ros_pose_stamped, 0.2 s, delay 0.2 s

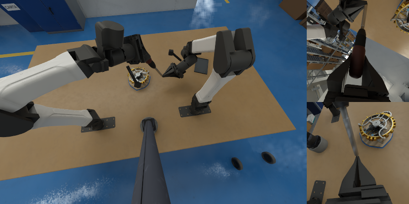R 277 -132 104, -17 77 -62, 98 14 -10, 1. L 277 -32 259, 65 -66 -39, 50 75 -44, 34. Camera -103 -9 621, 38 -6 -92, -15 -99 0
right_pose: {position: {x: 0.2772, y: -0.1321, z: 0.1038}, orientation: {x: -0.606, y: -0.665, z: -0.250, w: 0.358}}
right_gripper: {position: 0.0013}
left_pose: {position: {x: 0.2765, y: -0.0321, z: 0.2586}, orientation: {x: 0.123, y: 0.824, z: -0.333, w: 0.442}}
left_gripper: {position: 0.0344}

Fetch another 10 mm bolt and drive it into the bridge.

right_pose: {position: {x: 0.2772, y: -0.1326, z: 0.1027}, orientation: {x: -0.606, y: -0.667, z: -0.248, w: 0.355}}
right_gripper: {position: 0.0000}
left_pose: {position: {x: 0.2761, y: -0.0313, z: 0.2573}, orientation: {x: 0.126, y: 0.825, z: -0.330, w: 0.441}}
left_gripper: {position: 0.0244}
